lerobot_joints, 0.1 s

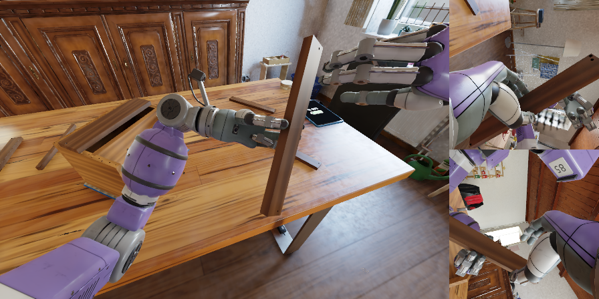R joints 65 45 -4 120 123 -60 -77, 446 -101 414, 55 74 -39, -47 66 59, 61, tips 15 9 124, 24 85 126, 6 85 125, -10 40 66. L joints 62 12 -15 103 103 -81 86, 436 -43 342, -55 -73 39, -47 67 58, 30, tips 16 -24 124, 25 -69 126, 7 -69 125, -10 -43 56. Torso joints 391. Base. Head 11 43. Camera 181 15 516, 72 14 -68, 18 -98 0
{"right_j1.pos": 64.6, "right_j2.pos": 45.0, "right_j3.pos": -3.8, "right_j4.pos": 120.3, "right_j5.pos": 122.6, "right_j6.pos": -59.7, "right_j7.pos": -76.8, "right_grip.pos": 63, "right_thumb_x.pos": 15.1, "right_thumb_y.pos": 9.0, "right_thumb_z.pos": 124.3, "right_index_x.pos": 23.6, "right_index_y.pos": 84.6, "right_index_z.pos": 125.6, "right_middle_x.pos": 5.9, "right_middle_y.pos": 84.8, "right_middle_z.pos": 125.3, "right_ring_x.pos": -10.1, "right_ring_y.pos": 40.4, "right_ring_z.pos": 66.2, "left_j1.pos": 61.7, "left_j2.pos": 12.1, "left_j3.pos": -15.1, "left_j4.pos": 103.4, "left_j5.pos": 103.3, "left_j6.pos": -81.1, "left_j7.pos": 86.0, "left_grip.pos": 31, "left_thumb_x.pos": 15.8, "left_thumb_y.pos": -23.8, "left_thumb_z.pos": 124.3, "left_index_x.pos": 25.0, "left_index_y.pos": -68.7, "left_index_z.pos": 125.7, "left_middle_x.pos": 6.8, "left_middle_y.pos": -69.1, "left_middle_z.pos": 125.4, "left_ring_x.pos": -9.9, "left_ring_y.pos": -43.4, "left_ring_z.pos": 55.9, "t1.pos": 391.3, "forward.pos": 0.0, "left.pos": 0.0, "turn_left.pos": 0.0, "pan.pos": 10.6, "tilt.pos": 42.7}

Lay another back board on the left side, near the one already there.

{"right_j1.pos": 64.6, "right_j2.pos": 45.0, "right_j3.pos": -3.8, "right_j4.pos": 120.3, "right_j5.pos": 122.6, "right_j6.pos": -59.6, "right_j7.pos": -76.8, "right_grip.pos": 63, "right_thumb_x.pos": 15.3, "right_thumb_y.pos": 9.2, "right_thumb_z.pos": 124.3, "right_index_x.pos": 23.8, "right_index_y.pos": 84.3, "right_index_z.pos": 125.6, "right_middle_x.pos": 5.8, "right_middle_y.pos": 84.9, "right_middle_z.pos": 125.3, "right_ring_x.pos": -10.0, "right_ring_y.pos": 40.4, "right_ring_z.pos": 66.3, "left_j1.pos": 61.7, "left_j2.pos": 12.1, "left_j3.pos": -15.1, "left_j4.pos": 103.4, "left_j5.pos": 103.3, "left_j6.pos": -81.0, "left_j7.pos": 86.0, "left_grip.pos": 16, "left_thumb_x.pos": 20.4, "left_thumb_y.pos": -60.9, "left_thumb_z.pos": 109.2, "left_index_x.pos": 22.0, "left_index_y.pos": -48.8, "left_index_z.pos": 118.5, "left_middle_x.pos": 5.5, "left_middle_y.pos": -50.7, "left_middle_z.pos": 118.0, "left_ring_x.pos": -9.8, "left_ring_y.pos": -43.0, "left_ring_z.pos": 55.8, "t1.pos": 391.3, "forward.pos": 0.0, "left.pos": 0.0, "turn_left.pos": 0.0, "pan.pos": 10.5, "tilt.pos": 42.8}
